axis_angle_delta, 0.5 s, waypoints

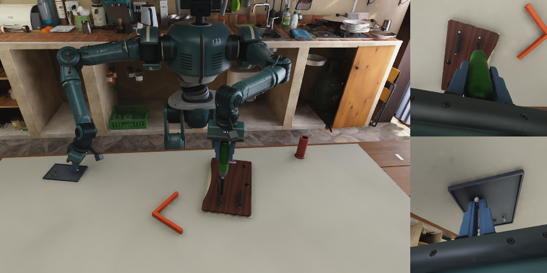R 328 -547 778, -8 -43 -90, 98 -20 0, 5. L 572 36 996, 0 0 -100, -21 -98 0, 33. Base. Camera 1277 -111 1543, -83 10 -55, 10 99 2

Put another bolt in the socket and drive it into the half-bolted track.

right position: 0.0 0.0 0.0; gripper: 0.0
left position: 0.0 0.0 0.1; gripper: 0.0
base: 0.0 0.0 0.0
